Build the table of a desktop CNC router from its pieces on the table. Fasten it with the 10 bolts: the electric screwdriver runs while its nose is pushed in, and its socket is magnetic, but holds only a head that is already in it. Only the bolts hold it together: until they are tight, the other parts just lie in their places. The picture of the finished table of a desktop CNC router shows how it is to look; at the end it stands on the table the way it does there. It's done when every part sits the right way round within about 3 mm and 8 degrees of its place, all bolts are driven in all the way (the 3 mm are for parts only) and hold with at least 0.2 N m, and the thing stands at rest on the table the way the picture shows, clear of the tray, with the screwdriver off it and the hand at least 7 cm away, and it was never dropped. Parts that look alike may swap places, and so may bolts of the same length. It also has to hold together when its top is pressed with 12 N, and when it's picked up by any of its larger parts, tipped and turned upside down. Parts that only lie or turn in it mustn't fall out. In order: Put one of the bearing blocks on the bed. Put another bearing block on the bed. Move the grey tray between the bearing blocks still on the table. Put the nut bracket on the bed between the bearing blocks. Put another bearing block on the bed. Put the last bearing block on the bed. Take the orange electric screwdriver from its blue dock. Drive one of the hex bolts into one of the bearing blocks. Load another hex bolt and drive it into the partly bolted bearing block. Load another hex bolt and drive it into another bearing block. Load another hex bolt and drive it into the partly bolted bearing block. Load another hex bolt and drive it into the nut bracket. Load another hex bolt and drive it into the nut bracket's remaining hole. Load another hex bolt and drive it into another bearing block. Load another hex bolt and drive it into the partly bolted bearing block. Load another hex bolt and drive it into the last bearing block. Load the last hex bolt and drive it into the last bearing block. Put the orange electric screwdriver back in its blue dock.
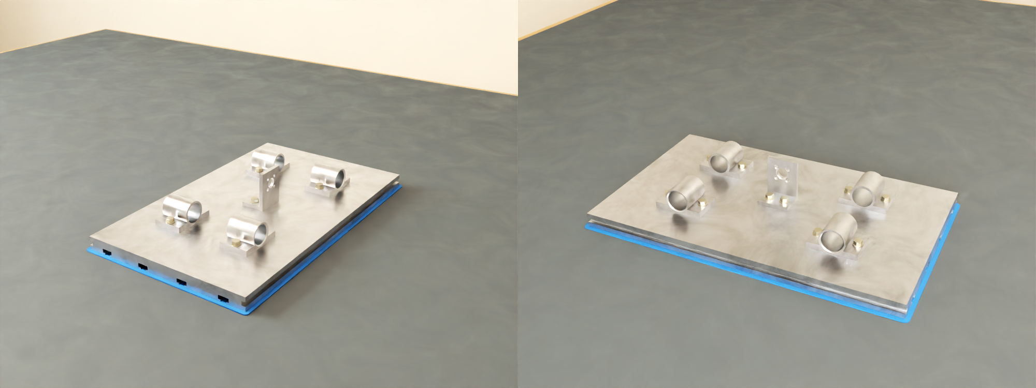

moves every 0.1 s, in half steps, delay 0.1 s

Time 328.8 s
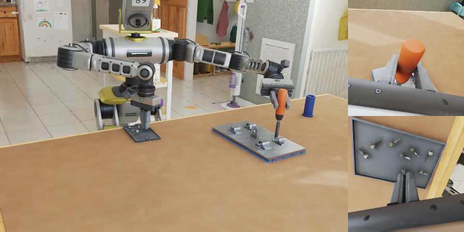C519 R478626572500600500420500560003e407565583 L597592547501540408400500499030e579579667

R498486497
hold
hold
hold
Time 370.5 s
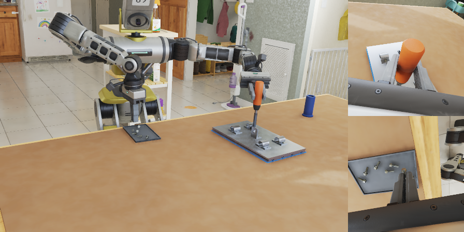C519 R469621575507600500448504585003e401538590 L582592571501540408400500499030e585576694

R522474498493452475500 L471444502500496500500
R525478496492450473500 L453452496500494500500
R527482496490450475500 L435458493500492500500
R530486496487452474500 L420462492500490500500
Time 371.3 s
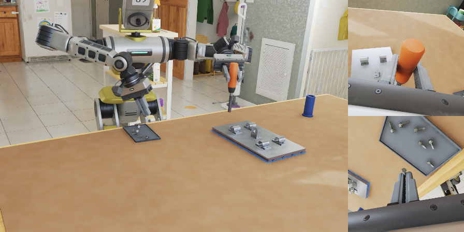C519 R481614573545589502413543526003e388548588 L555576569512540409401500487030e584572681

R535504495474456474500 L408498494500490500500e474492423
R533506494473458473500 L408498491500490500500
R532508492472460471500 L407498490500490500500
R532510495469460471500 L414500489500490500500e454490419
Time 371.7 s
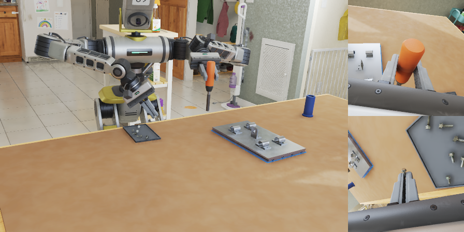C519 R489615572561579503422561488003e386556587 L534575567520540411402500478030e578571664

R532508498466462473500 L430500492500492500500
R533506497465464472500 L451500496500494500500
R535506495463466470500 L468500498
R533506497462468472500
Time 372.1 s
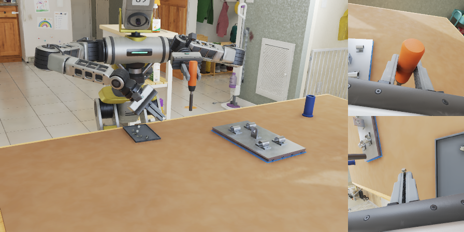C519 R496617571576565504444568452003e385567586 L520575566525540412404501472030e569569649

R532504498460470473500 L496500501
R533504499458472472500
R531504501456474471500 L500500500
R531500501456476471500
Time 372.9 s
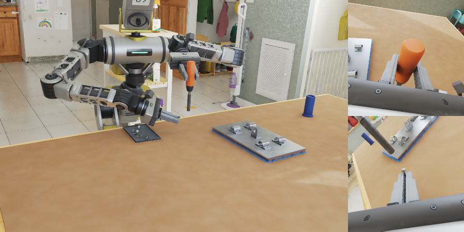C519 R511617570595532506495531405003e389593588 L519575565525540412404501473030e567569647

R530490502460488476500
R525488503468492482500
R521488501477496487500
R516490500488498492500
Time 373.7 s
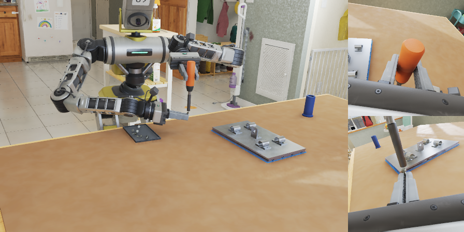C519 R518613570599515506506500400003e397608593 L519575565525540412404501473030e567569647

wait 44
R500498500498498501500
R502496499498490501500
R503490498498486501500
R502490499500490500500
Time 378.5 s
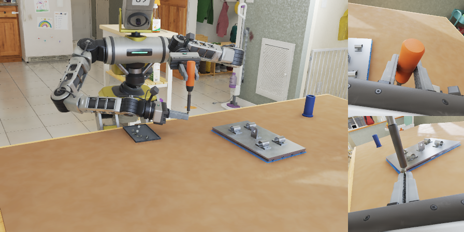C519 R519613570598516509509500400003e398608593 L519575565525540412404501473030e567569647

R500490500500498500500
R500492500500508500500
R500492500500512500500
R500494500500512500500
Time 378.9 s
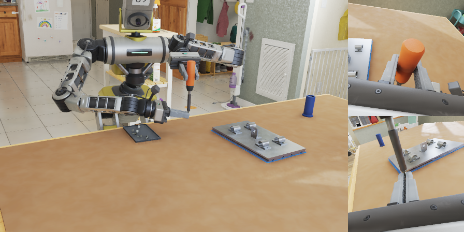C519 R519611570598517511511500401003e398607592 L519575565525540412404501473030e567569647

R499498498500514500500 L500500500498500501500
R500498500500514497500
R498496501500512497500
hold
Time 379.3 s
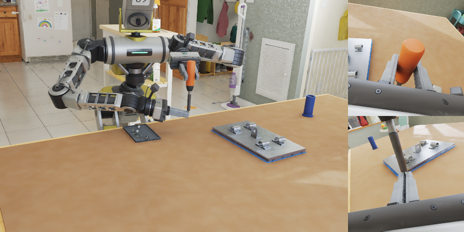C519 R519611570599516501501500400003e395604591 L519575565525540412404500473030e567569648

hold
R500498500 L499502498
hold
L500502500
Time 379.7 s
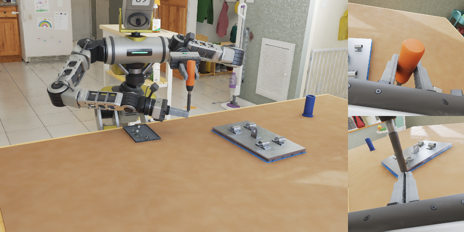C519 R519610570599516498498500400003e394602590 L519575565525540412404500473030e567569647

hold
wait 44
R500498500500500500515
R500498500500500500511
hold
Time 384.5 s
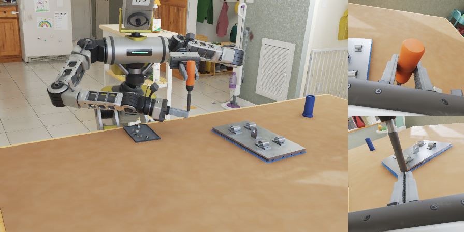C519 R519610570599516498498500400005e395601590 L519575566525540412404500473030e567569647

hold
hold
R498504501 L500494500
R496504501 L498492501
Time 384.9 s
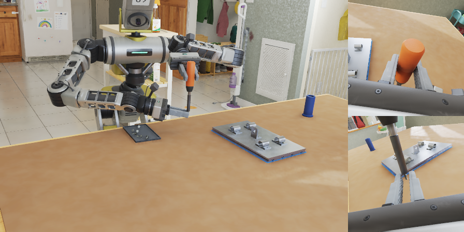C519 R519610570599516498498500400014e395601590 L519575565525540412404500473030e567569647

R493504501 L502488503
R487502500 L510482503
R477502500498500507500 L528480506500502500500
R470504501497498518511 L549478510500506500500e535492547
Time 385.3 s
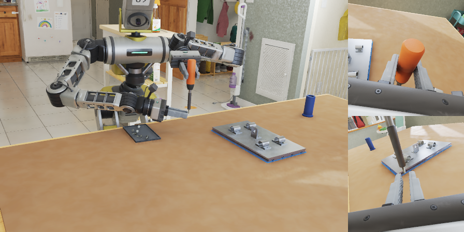C519 R517611570599516498498500400014e393602590 L520573566525540412404500473030e568568648

R462504500494498531500 L569484516500510500500
R453504499492496542500e476396476 L585492519500512500500
R447506494493496552500 L590502520500512500500e548514595
R444508494494496556500e495416491 L593508520500512500500
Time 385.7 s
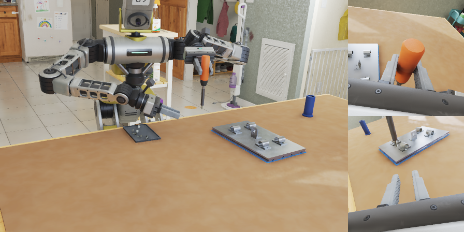C519 R509612570593537499500495400025e387586586 L534570569519540411402500479030e577569662

R442506495492494557500 L591514522499512498500e531510596
R438512496493492559500 L593520520500510500500
R439506495493490559500 L590518523500510500500
R440512492495490558500 L587526523500512500500
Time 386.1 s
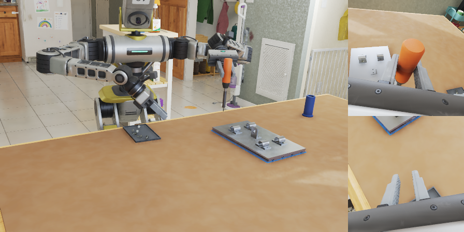C519 R496613568569572499507491401025e387568585 L555573573511540409401500488030e584571683

R440514492495490558500 L580532520499512498500
R438522493498490558500 L572540519499510498500
R443528497498490555500 L555542515500506500500
R452532497500488551500 L536536510500504500500
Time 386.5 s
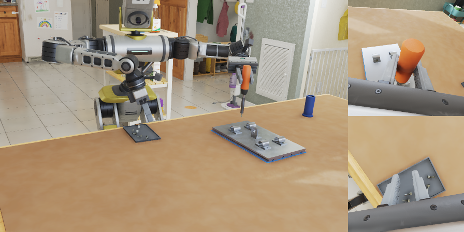C519 R482617567532595499518493402025e394560584 L572580578503540408400500497030e585573698

R466530499501490540500 L517526505
R477530500501494527500 L506516501
R487522500500498516500 L502508499
R493514501 L500506500500502500500
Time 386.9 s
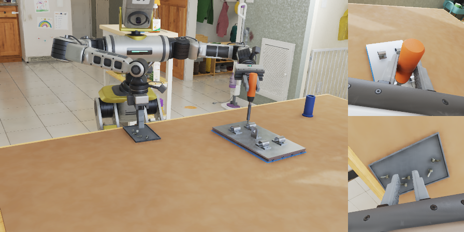C519 R474624566503600500526500403025e403558583 L577587579502540408400500498030e585573701

R498506501 L500506500
L499506498
L499504498
L500504500
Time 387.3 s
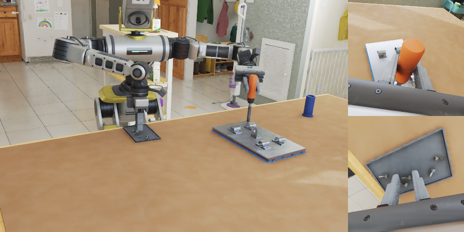C519 R473626566500600500526500403025e404558583 L578588579501540408400500499030e585574701

R500500500 L500502500
L500502500
hold
hold
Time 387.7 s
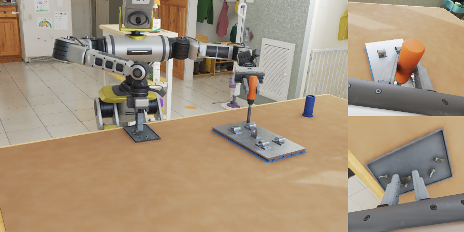C519 R473626566500600500526500403025e404558583 L578589579501540408400500499030e585574701

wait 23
L498500501
R498502501500498500500 L498502501
R498506501 L500506500
R498512501 L500510500
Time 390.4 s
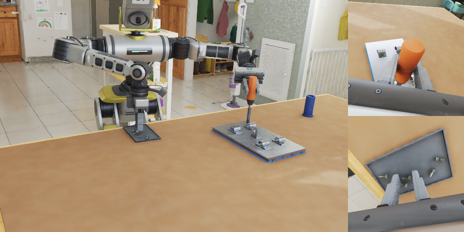C519 R473626566500600500527500404025e404559583 L577590579501540408400500499030e585574701

R498512501 L500512500
R497510500 L498514501
R499508498 L499518498
R500506500 L500516497
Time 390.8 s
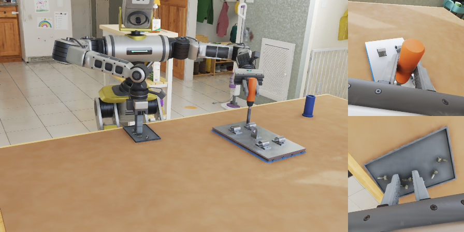C519 R472628567500600500527500404025e404560583 L577591579501539408400501499030e585574701

R500504500500500500489 L502514496
R500504500
L500514497
hold
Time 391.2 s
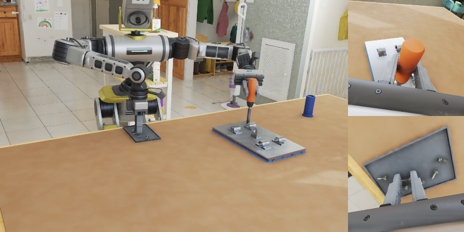C519 R472628567500600500527500404019e403560583 L577592579501539408400500499030e585574701

R500504500500500500493
R500504500500500500504 L500514497
hold
hold
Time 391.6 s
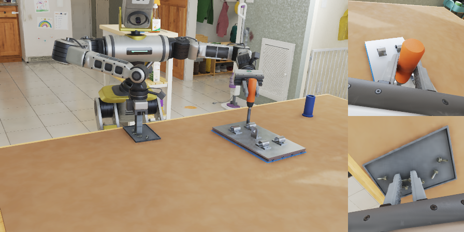C519 R472628567500600500527500404019e403560583 L577592579501540408400501499030e585574701

R500502500 L502514499
R500498500
R503494500
R508488501 L500514497
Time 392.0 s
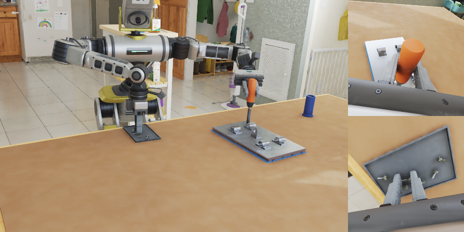C519 R472628567500600500527500404019e403560583 L577592579501539408400500499030e585574701

R514488502
R517498502 L500516497
R513506500
R507510499
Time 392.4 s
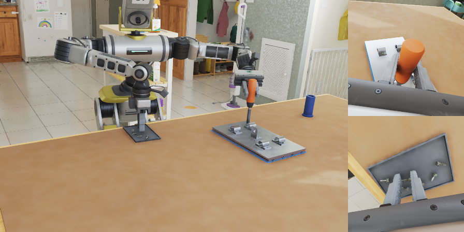C519 R475627567500600500527500404019e405559583 L577592579501539408400500499030e585575701

R502510499
R500510500
R500506500500500500515 L500516497
R500504500500500500506
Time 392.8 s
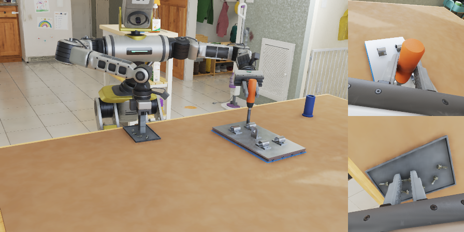C519 R476628567500600500527500404021e406560583 L577592579501539408400500499030e585575701

hold
hold
hold
hold
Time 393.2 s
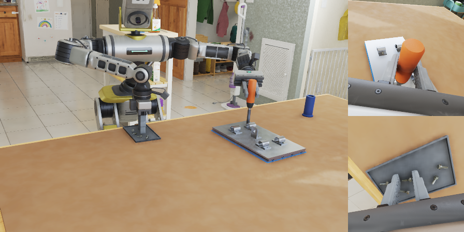C519 R476628567500600500527500404025e406560583 L577593579501539408400501499030e585575701

R500502497
R502496499 L502514499
R502492499500504500500
R501486502500516500500 L500514497
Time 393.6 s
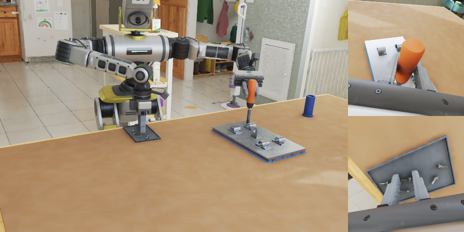C519 R476628567500600500526500403025e406560583 L577593579501539408400500499030e585575701

R500488503500530500500
R500492500500542500500
R500498500500548500500 L500514497
R498500501500550500500
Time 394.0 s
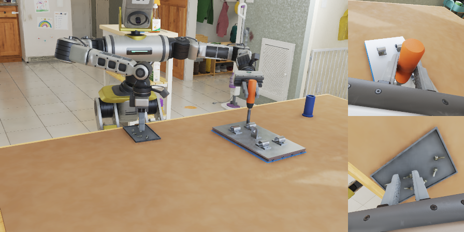C519 R475626568500600500501500400025e406559583 L577593579501540408400500499030e585575701

R498500501500552500500 L499514498
R498500501500552500500
R497500502500550500487e500490503
R497500502500550500500
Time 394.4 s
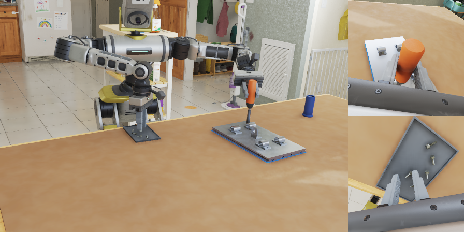C519 R475625568500600500463500407025e406558583 L577593579501539408400501499030e585575701

R498500501500552500500
R498502501500552500500
R498502501502552499500
R497500500502552499500
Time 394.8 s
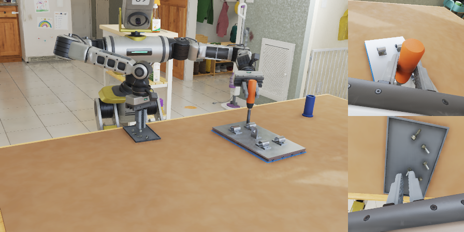C519 R474625569500600500430500428012e405556584 L577593579501539408400501499030e585575701

R497500500501550502500
R498500501501550502500
R500500503500546500500
R498500501500534500500
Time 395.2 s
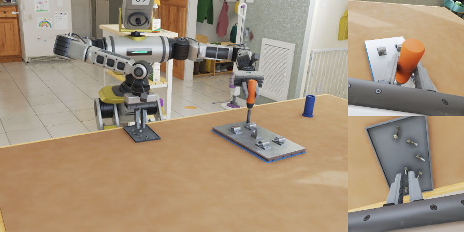C519 R474625569500600500408500460012e405555584 L577593579501539408400501499030e585575701

R500502500500522500500
hold
hold
hold
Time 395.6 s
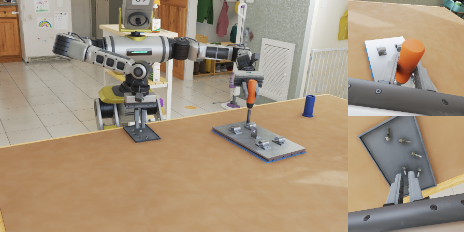C519 R474625569500600500404500473012e404555584 L577593579501539408400501499030e585575701

hold
hold
hold
hold
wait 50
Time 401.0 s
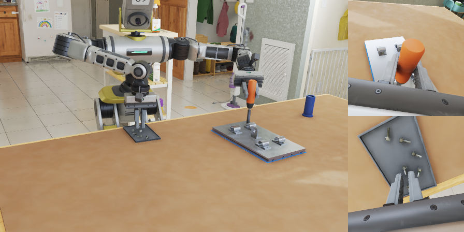C519 R474625569500600500404500473012e404555584 L577593579501539408400501499030e585575701

L500510497
R502504499 L499504498
R502510499 L498492497
R502514499500502500500 L496476495
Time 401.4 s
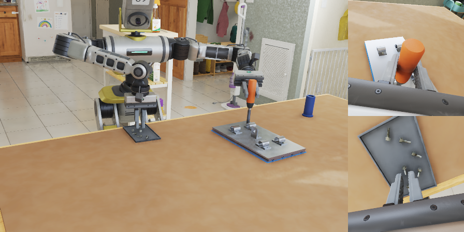C519 R474626569500600500404500473012e405555584 L577592579501539408400501499030e585575701

R500512500 L485458494
R498508501 L469440494e500486484
R498508501 L450450489
R500506500500500500489 L429458485
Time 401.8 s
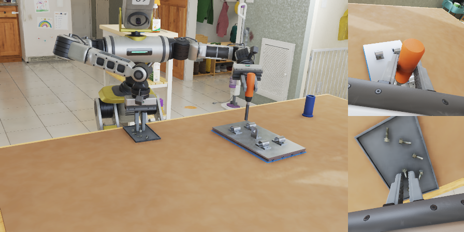C519 R474628569500600500403500474012e405556584 L574585578501540408400500499030e585574699

R498504501 L414464482
L410468480e497496441
L403478481
L397488483
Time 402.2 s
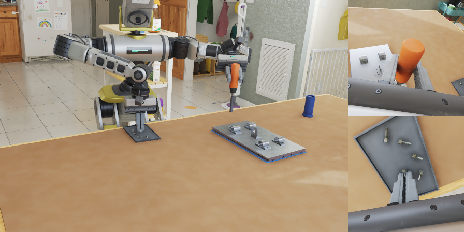C519 R474628569500600500403500474003e405556584 L557577574501540408400500499030e585573688

L394492482
L393492481
R501500502 L400496480e468496415
R500496500 L410500480
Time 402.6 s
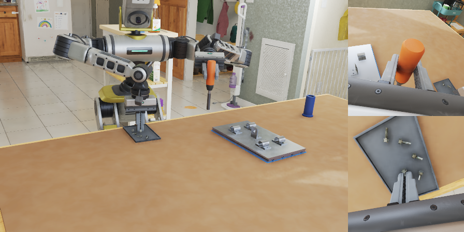C519 R474628569500600500403500474003e405556584 L534574570501540408400500499030e580574670

R500486500 L432500482
R501476502 L457502488
R501476502 L479502493
R500484500
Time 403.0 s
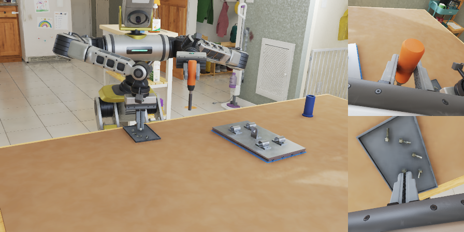C519 R474626569501600500403501474003e405554584 L519575566501540408400501499030e574574657

R500492500
hold
hold
hold
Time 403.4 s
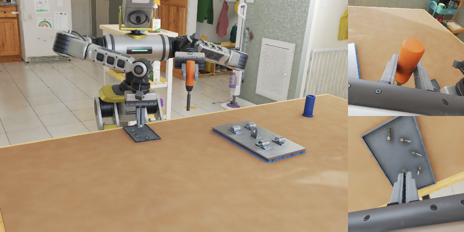C519 R474623569500600500403500474003e405553584 L518575566501540408400500499030e573574656

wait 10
R500496500499498498500 L498500501500496500500
R502490499499492493500 L501498502500488500500
R507484499499486486500 L501498502500480500500
R514478499500478477500 L504498502500470500500e477488465
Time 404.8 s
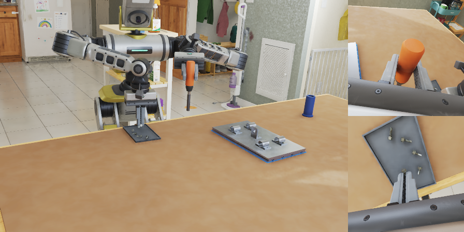C519 R474623569503600500404502471003e403553584 L518575566505540408400500495030e573574655

R523472500499470470500e461510503 L506498501498468501500
R530468499496466463500 L503498500500476500500
R536472500492464461500 L501498502500486500500
R540482502489464460500 L500502500500494500500
